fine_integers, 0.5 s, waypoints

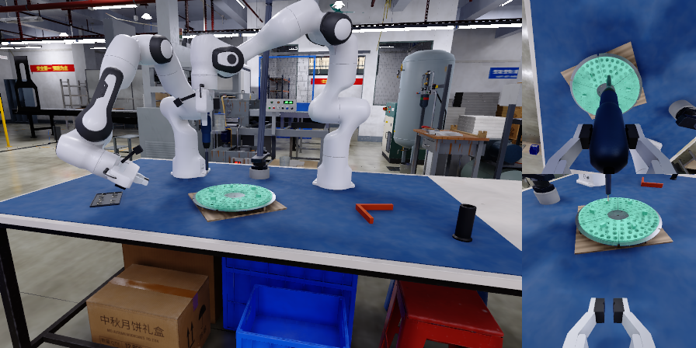R 508 -299 93, -42 77 -48, 88 48 0, 9. L 402 -106 299, 0 0 -100, -96 -27 0, 36. Camera 1406 326 380, -95 -21 -24, -22 97 1
50831,-29879,9336,-10943,-18414,-6467,931,40165,-10637,29932,-25032,18966,-46,3631

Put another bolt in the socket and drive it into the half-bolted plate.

50047,-42637,7893,-13516,-23363,-3426,965,28790,2137,26160,-25002,18909,63,2662
